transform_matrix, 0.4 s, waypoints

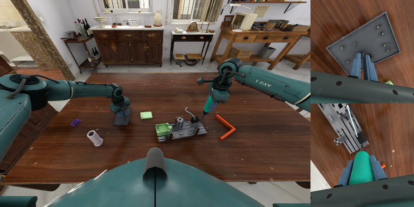R 480 -280 182, 0 1 -100, 100 -9 -1, 36. L 544 212 25, 0 1 -100, 74 -67 -1, 8. Base. Head 0 45. Camera 111 -1 571, 71 0 -71, 0 -100 0
right matrix: 0.089 0.996 -0.005 0.480 0.996 -0.089 0.008 -0.280 0.008 -0.006 -1.000 0.182; gripper: 0.036
left matrix: 0.673 0.740 -0.003 0.544 0.740 -0.673 0.006 0.212 0.002 -0.006 -1.000 0.025; gripper: 0.008
base: 0.000 0.000 0.000
head: -0.001 0.787

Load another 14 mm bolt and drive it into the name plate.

right matrix: 0.089 0.996 -0.004 0.479 0.996 -0.089 0.007 -0.280 0.007 -0.005 -1.000 0.212; gripper: 0.000
left matrix: 0.668 0.744 -0.002 0.544 0.744 -0.668 0.005 0.212 0.002 -0.005 -1.000 0.015; gripper: 0.009
